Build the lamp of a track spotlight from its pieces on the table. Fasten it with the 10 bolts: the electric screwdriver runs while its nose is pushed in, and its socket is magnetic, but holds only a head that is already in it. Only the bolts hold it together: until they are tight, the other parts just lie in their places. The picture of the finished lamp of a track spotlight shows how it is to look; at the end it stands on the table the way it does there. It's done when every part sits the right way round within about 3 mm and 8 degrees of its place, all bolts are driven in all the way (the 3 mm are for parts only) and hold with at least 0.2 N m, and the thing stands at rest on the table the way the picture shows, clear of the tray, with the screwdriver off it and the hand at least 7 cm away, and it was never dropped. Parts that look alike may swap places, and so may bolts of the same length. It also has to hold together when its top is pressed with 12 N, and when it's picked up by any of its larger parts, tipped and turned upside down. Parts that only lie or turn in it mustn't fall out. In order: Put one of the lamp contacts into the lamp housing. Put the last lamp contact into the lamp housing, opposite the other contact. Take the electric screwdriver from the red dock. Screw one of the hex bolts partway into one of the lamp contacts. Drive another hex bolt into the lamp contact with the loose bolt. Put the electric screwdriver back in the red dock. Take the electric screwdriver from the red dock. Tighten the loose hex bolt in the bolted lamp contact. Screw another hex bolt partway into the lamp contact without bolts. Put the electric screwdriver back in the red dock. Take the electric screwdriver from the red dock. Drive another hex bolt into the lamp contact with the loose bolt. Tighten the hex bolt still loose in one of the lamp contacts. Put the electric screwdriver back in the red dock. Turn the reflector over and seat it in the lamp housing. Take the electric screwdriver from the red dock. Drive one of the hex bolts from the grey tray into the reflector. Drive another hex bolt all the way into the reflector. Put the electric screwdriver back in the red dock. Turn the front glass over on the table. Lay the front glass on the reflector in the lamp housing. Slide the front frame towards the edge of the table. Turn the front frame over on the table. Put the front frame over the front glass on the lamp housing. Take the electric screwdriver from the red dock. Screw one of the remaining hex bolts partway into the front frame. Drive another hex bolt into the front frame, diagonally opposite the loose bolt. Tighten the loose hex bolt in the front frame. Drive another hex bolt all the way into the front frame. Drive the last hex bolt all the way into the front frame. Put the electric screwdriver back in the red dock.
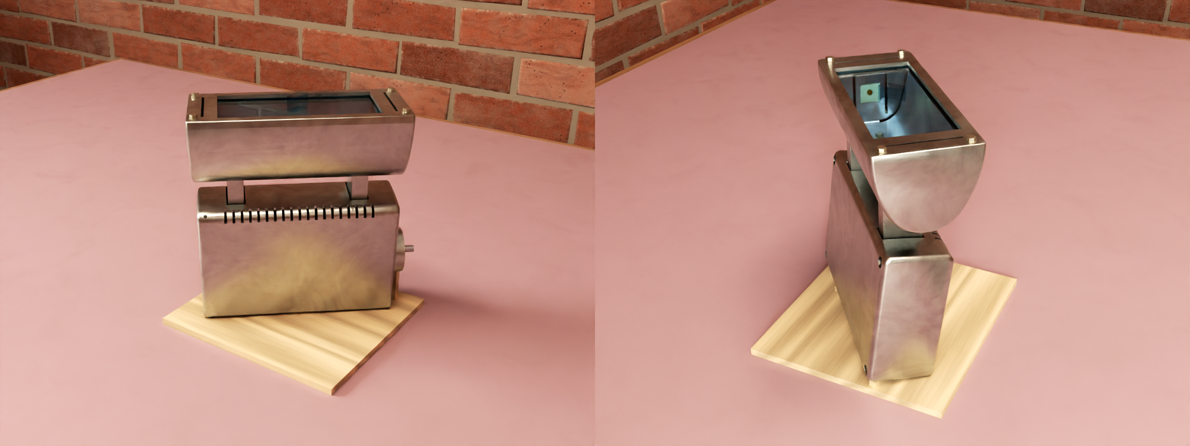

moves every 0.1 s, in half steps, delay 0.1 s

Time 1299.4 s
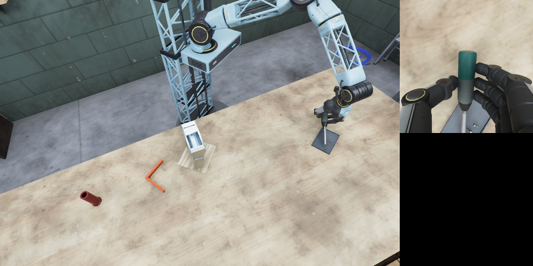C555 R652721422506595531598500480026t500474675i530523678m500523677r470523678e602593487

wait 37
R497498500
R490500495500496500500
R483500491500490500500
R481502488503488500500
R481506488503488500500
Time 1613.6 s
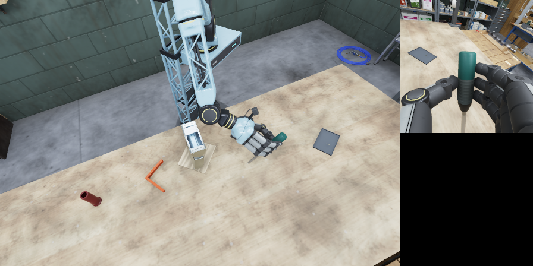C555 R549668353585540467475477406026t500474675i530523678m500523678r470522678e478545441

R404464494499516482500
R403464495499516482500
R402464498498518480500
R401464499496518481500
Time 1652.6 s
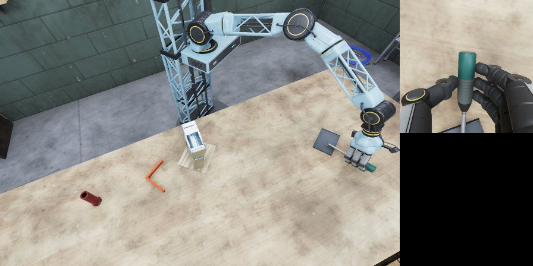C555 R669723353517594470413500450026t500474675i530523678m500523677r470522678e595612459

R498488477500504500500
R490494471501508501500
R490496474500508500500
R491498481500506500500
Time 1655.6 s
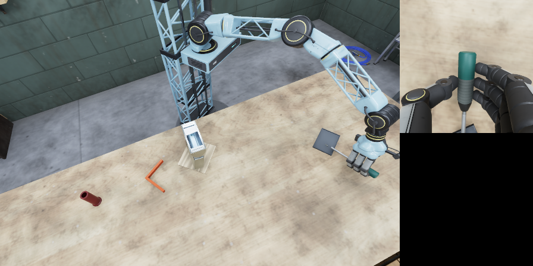C555 R667721346515594470411500455026t500474675i530523678m500523678r470523678e593617455

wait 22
R494498500500504500500
R482498498499510499500
R470500498499518499500
R456500497497526500500
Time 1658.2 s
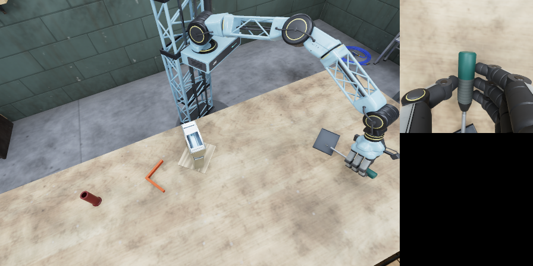C555 R664722345513594468408500462026t500474675i530523678m500523678r470523678e594615457

R456502500497526500500
R469504507497518500500
R483506511
R492504515
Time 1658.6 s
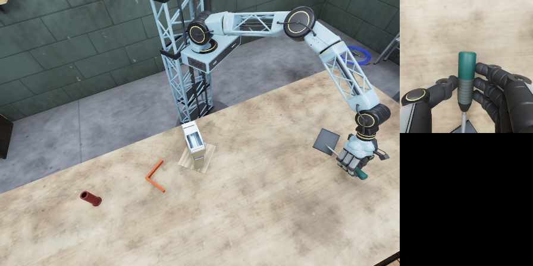C555 R657723346509593465403500475026t500474675i530523678m500523678r470522678e596611461

R495500521
R495498527500500500500
R493498528
R491500528
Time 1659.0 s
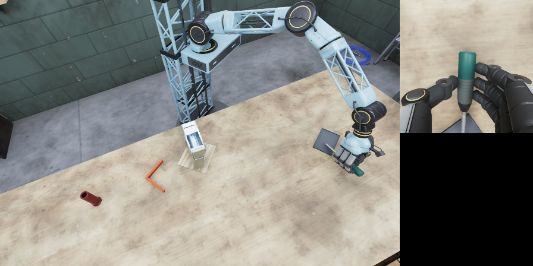C555 R655723351509593465403500474026t500474675i530523678m500523678r470522678e597607465

R492498529
R492498529
R495500527500498500500
R503498527500492500500
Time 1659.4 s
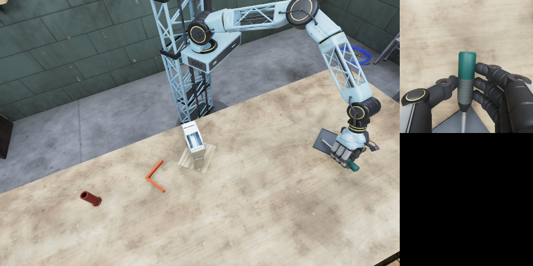C555 R654723357510593465403500474026t500474675i530523678m500523678r470522678e598602469

R509498527500490500500
R506498521499492501500
R494498511499502501500
R469498502500522500500
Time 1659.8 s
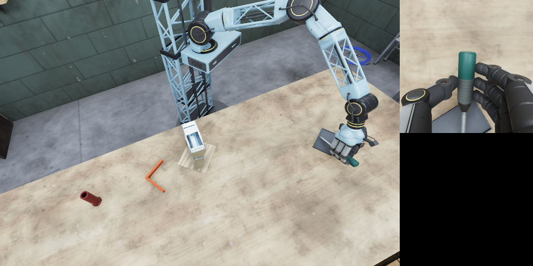C555 R655723362510593466405500470026t500474675i530523678m500523678r470522678e598599472

R451498497500538500500
R448498502500542500500
R452498510500542500500
R461498517499538501500
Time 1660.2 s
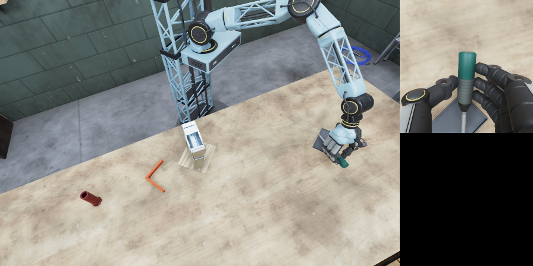C555 R644723362501594465400500499026t500474675i530523678m500523678r470522678e601600478

R474498522499530501500
R492500527499518501500
R503500524499510501500
R513500526
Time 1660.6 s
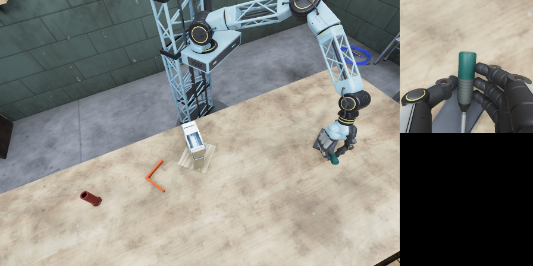C555 R641723367495593464401500515026t500474675i530523678m500523678r470522678e604601484

R515498522500502500500
R512498516
R507498510
hold
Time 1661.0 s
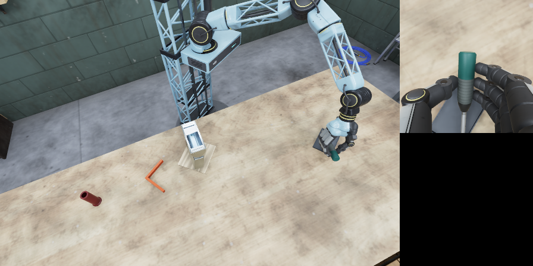C555 R643723371495593464401500516026t500474675i530523678m500523678r470522678e605601487

hold
hold
hold
hold
hold
hold
hold
hold
hold
hold
hold
hold
hold
hold
hold
hold
hold
hold
hold
Rm500488496
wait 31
R490496504496508501500
R477494508494518503500
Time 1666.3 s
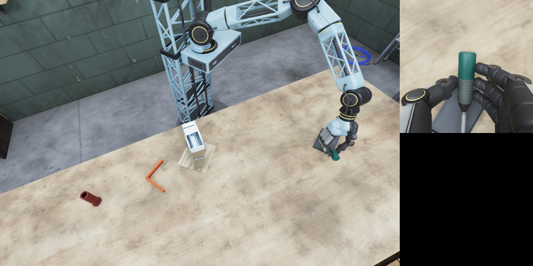C555 R643723371494593464401500516026t500474675i530523678m500523678r470522678e606602488

R474492513494522503500
R474492510494522503500
R484494509496514501500
R496498507
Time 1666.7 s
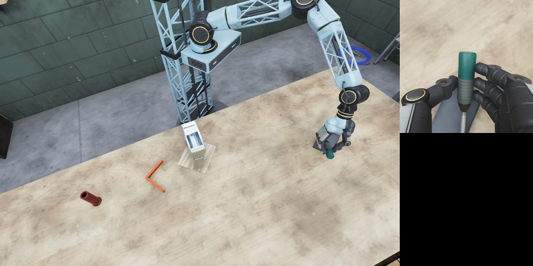C555 R638722373487592462405500531026t500474675i530523678m500523678r470522678e608603494

R496500504499504501500
R493502507499508501500
R491500508500508500500
R496500507r500488496e505508509
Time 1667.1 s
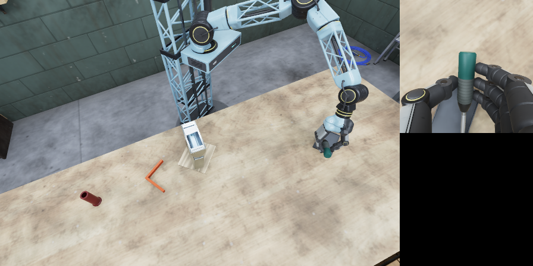C555 R636722374485591462407500536026t500474675i530523678m500523678r470522678e608604495

hold
hold
R501500501
hold
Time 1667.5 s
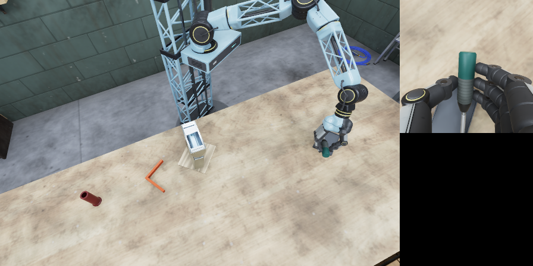C555 R636722375485592463407500537026t500474675i530523678m500523678r470522678e609605496

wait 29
Ri500487495
hold
hold
hold
hold
hold
hold
hold
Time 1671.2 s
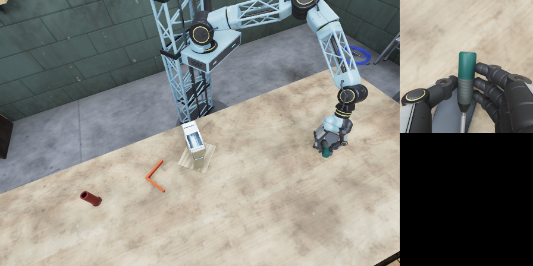C555 R636722375485592463407500537026t500474675i530523678m500523678r470522678e609605496

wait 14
R501496501
R501494499
R500492494r500489497
R499488490t500524490
R496484481
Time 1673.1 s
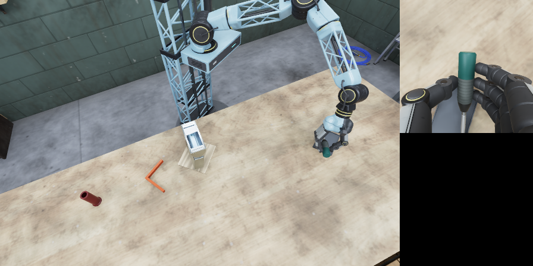C555 R636721374485592463407500537026t500474675i530523678m500523678r470523678e609605495

R497482476499498501500r500488496
R495484472
R497484473i500487496
R497488476
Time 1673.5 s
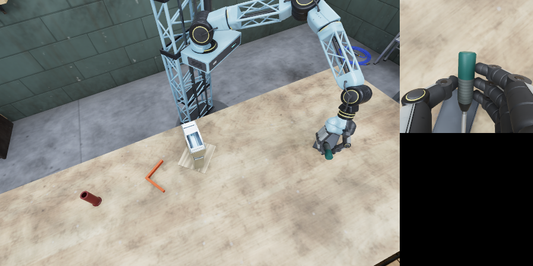C555 R635718368485591462407499536025t500474675i530523678m500523678r470523678e608605492

R498492483501500499500
R499496493
hold
hold
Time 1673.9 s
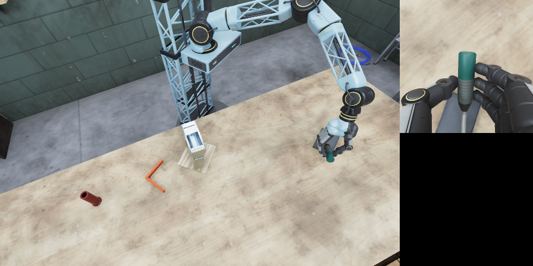C555 R635717366485592463407500536025t500474675i530523678m500523678r470523678e607604489

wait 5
Rt500523491
hold
hold
hold
hold
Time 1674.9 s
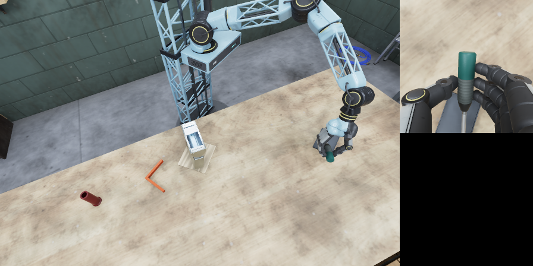C555 R635717366485592463407500536025t500474675i530523678m500523678r470523678e607604489

hold
hold
Rr500487495
hold
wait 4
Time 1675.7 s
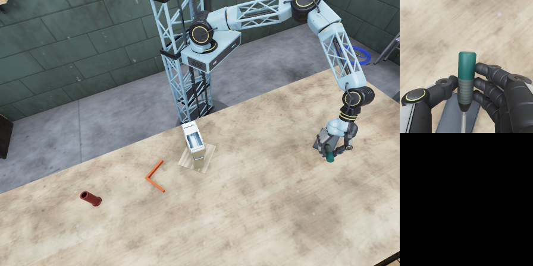C555 R635717366485592463407500536025t500474675i530523678m500523678r470522678e607604489

hold
hold
hold
Ri500488496
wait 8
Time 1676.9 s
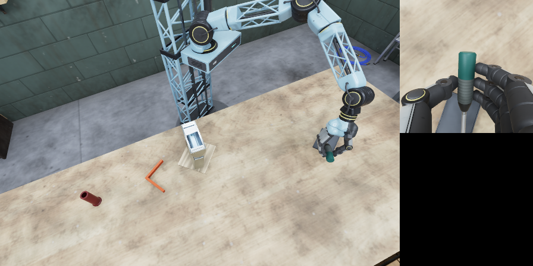C555 R635717366485592463407500536025t500474675i530523678m500523678r470522678e607604489

hold
hold
hold
hold
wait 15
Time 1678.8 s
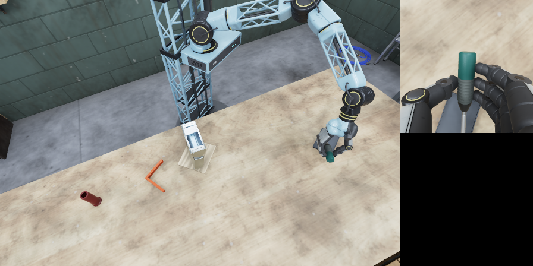C555 R635717366485592463407500536025t500474675i530523678m500523678r470522678e607604489

hold
hold
hold
hold
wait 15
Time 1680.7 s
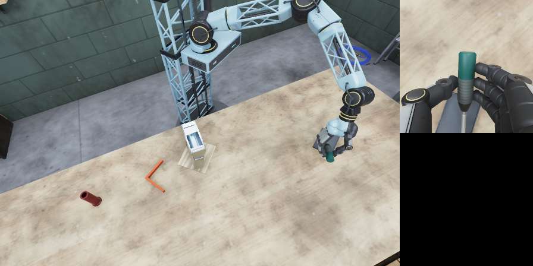C555 R635717366485592463407500536025t500474675i530523678m500523678r470522678e607604489

hold
hold
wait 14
Ri500488497
hold
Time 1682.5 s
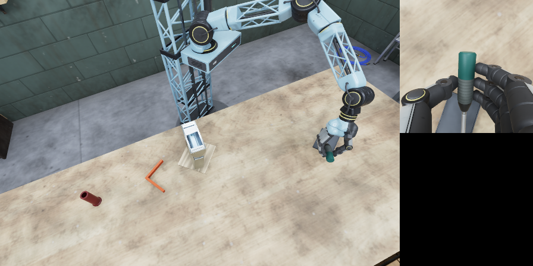C555 R635717366485592463407500536025t500474675i530523678m500523678r470522678e607604489

hold
Ri500488496
hold
hold
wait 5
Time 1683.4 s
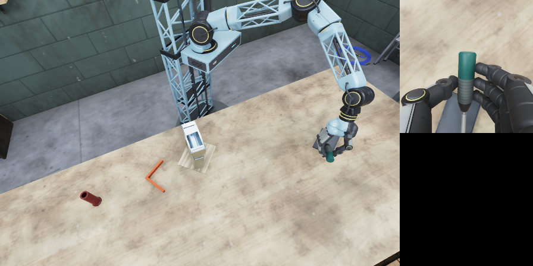C555 R635717366485592463407500536025t500474675i530523678m500523678r470522678e607604489

hold
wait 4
R493494498503500500500
R483490497506498500500
R468484492511496500500
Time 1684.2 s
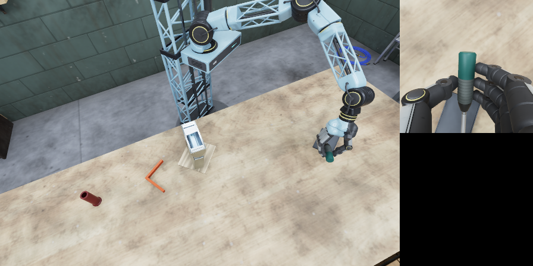C555 R633716365485592464406499535025t500474675i530523678m500523678r470522678e606603488

R455478490517496501500
R441472487523496501500
R428468485527494500500
R416462483530492497500
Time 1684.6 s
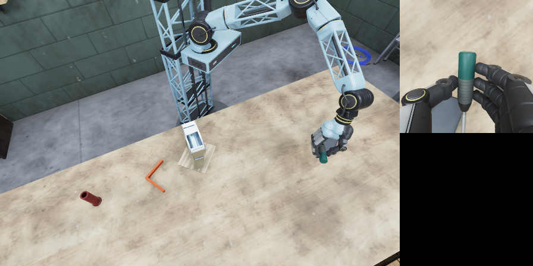C555 R621711363486596478405493531025t500474675i530523678m500523678r470522678e599594477

R407460483531492495500
R403458484533490491500
R401458485532488487500
R400456487530488483500
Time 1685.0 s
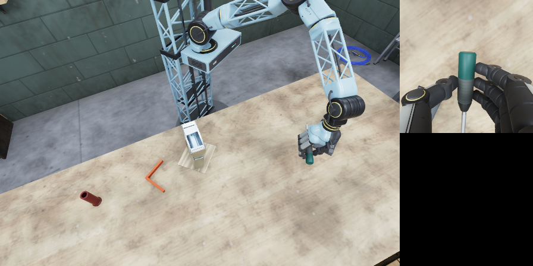C555 R601703360493600499403493522025t500474675i530523678m500523678r470522678e583581461

R400456489528486480500
R398456494525484477500
R398456499522486471500
R400456501520486468500
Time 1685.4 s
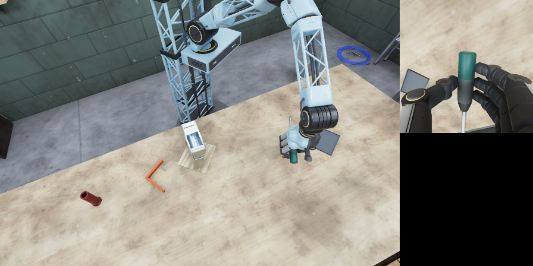C555 R580694359509598517401507511025t500474675i530523678m500523678r470522678e563569448

R401456502515484467500e402458457
R402456506510484464500
R402456509506484459500
R399454512501486458500
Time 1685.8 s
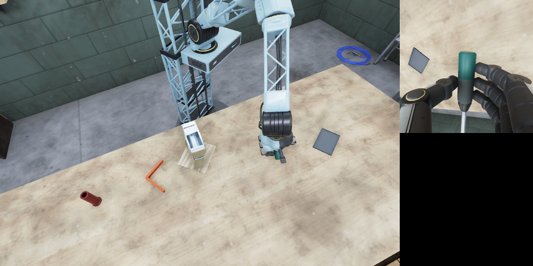C555 R559685361532591526406533500025t500474675i530523678m500523678r470523678e541560440

R400456516497486459500
R403456522490486457500
R404456524486488456500
R403456525482490457500e401468499
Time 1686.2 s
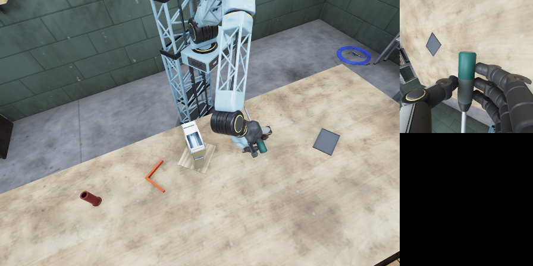C555 R539675365556579524421560488025t500474675i530523678m500523678r470523678e518551439

R406458528476490457500
R410456532472492458500
R410456535467494459500
R414456537465496462500
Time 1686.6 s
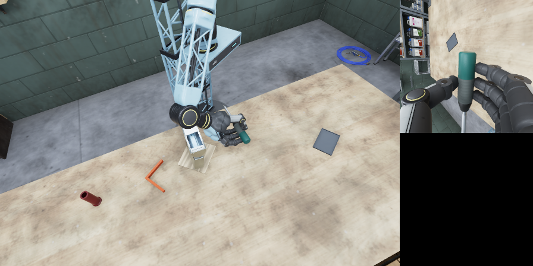C555 R519666371577562513444576468025t500474675i530523678m500523678r470523678e498544441

R418458538460498463500
R419460540456500467500r500486495
R424462541454502472500e436486522
R429462544454504474500
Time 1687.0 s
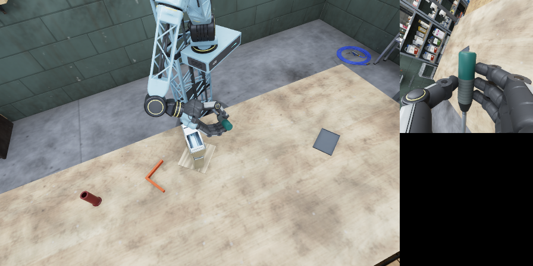C555 R502657379590543495462573443025t500474675i530523678m500523678r470523678e481540447

R433462546451506477500
R433462546450508481500
R436462546450508484500
R442464546450510487500
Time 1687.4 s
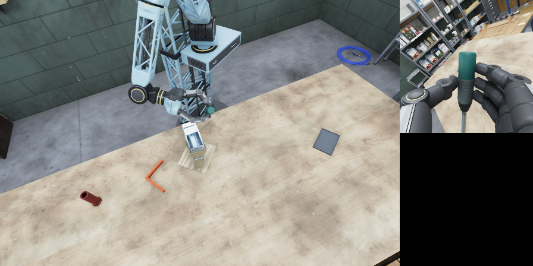C555 R488648389594524476467551421025t500474675i530523678m500523678r470523678e469537453

R445464546448512488500
R449466545449514493500
R453472541454514494500
R460482537459512494500
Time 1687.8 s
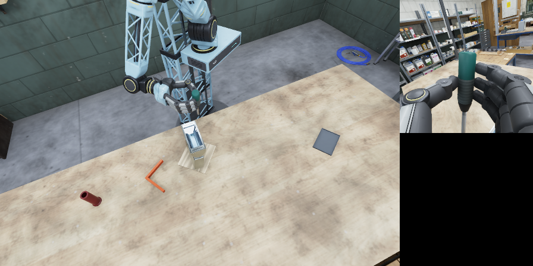C555 R477641398592506460460521411025t500474675i530523678m500523678r470523678e459536459

R468494533466512496500e457512507
R476504525475510499500e457512507
R484510518482506498500e460514504
R491514508490502498500e465516500
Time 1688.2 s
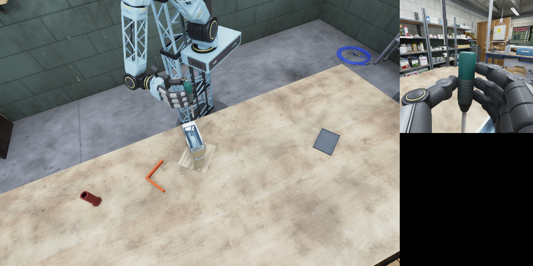C555 R471641403588496453453502412025t500474675i530523678m500523678r470522678e451538460

R496518504496500498500
R497514503e476508501
R500510500
R499504501i500487496e488500508
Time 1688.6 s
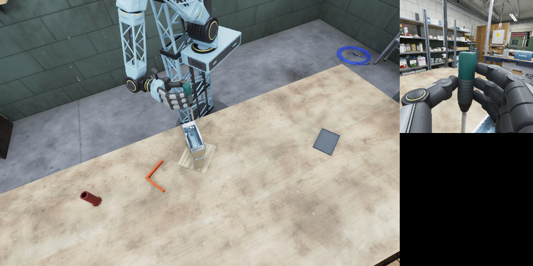C555 R470644404588494453453501412025t500474675i530523678m500523678r470522678e445541460

Rr500487496
hold
R500498500499500501500
hold
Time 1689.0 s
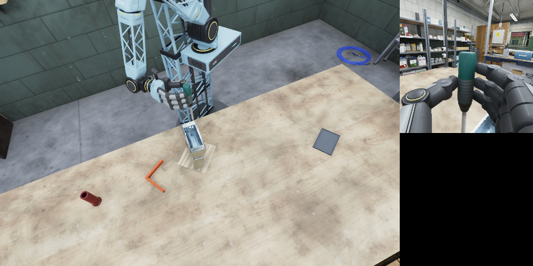C555 R470644404588494453453501412025t500474675i530523678m500523678r470523678e445541461

hold
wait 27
R500502500
R499504501
R499506501499500499500
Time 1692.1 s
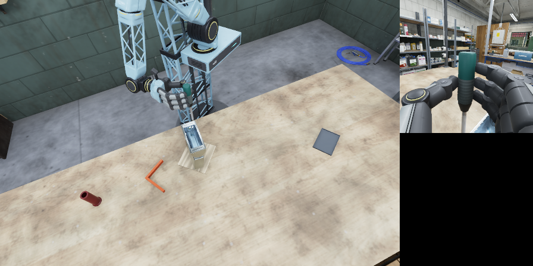C555 R470644404588494453453500412025t500474675i530523678m500523678r470523678e444541460

R500506503
hold
hold
hold
